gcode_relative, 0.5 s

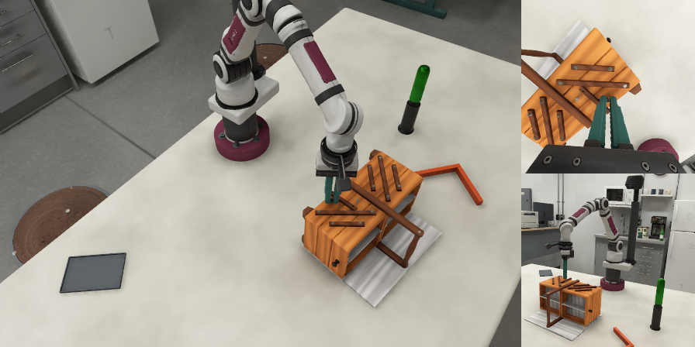R 397 -124 172, 0 0 -100, -82 -57 0, 6. Camera 645 -603 921, -44 45 -78, 77 64 -6

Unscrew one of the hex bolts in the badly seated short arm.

G91 G1 X0.0 Y1.0 Z0.1 A0.0 B0.1 C0.3 S21.1
